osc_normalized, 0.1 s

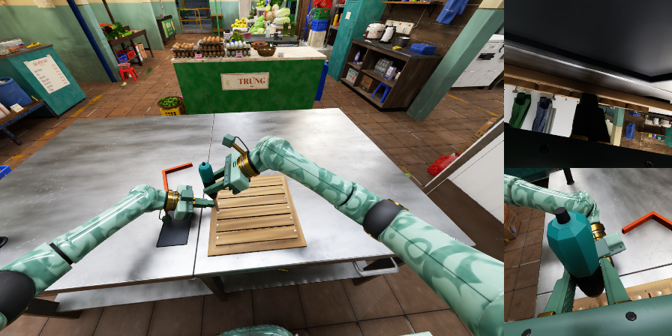R 488 84 183, 3 85 -53, 100 -4 -1, 32. L 526 107 30, 15 -86 -50, 99 17 0, 0. Base. Head -6 45. Camera 169 -8 562, 70 -7 -71, -10 -100 0

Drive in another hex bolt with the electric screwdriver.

[0.000, 0.000, 0.000, 0.000, 0.000, 0.000, 0.60, 0.000, 0.000, 0.000, 0.000, 0.000, 0.000, 1.00, 0.000, 0.000, 0.000, 0.000, 0.000]
